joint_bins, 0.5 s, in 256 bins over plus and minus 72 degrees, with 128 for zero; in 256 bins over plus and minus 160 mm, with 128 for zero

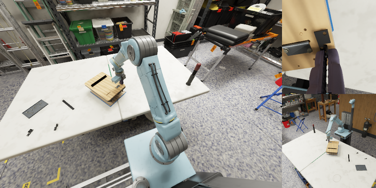R joints -6 40 10 92 -25 59 150, 600 117 118, -2 -1 -100, 56 -83 0, 4. Torso joints 455. Base. Camera 11 159 676, 59 -21 -78, -34 -94 0

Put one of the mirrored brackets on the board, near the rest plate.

129 129 130 128 126 128 130 0 125 128 128 128
